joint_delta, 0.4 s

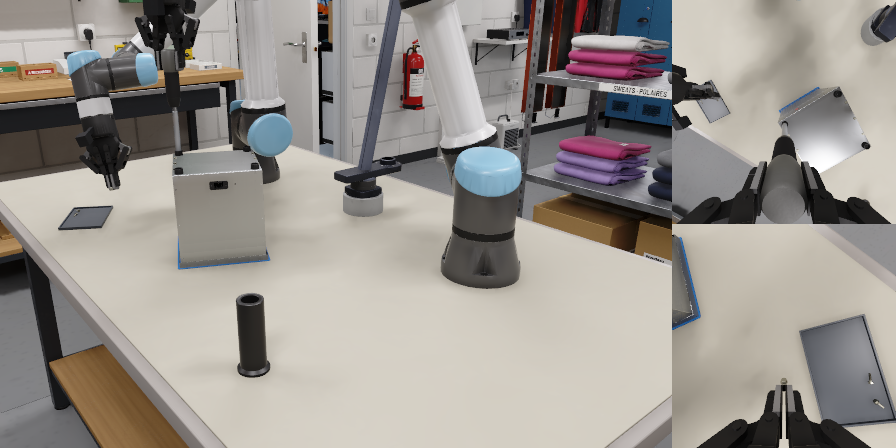R joints -15 3 127 125 74 119, 499 -335 856, -1 29 -96, 71 -67 -21, 3. L joints 43 18 63 82 90 77, 426 -102 1150, 2 0 -100, -56 83 -1, 34. Camera 965 1124 1275, -58 -74 -35, -79 62 0

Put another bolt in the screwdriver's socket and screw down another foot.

R391405555286276198501 L500499507506501500491
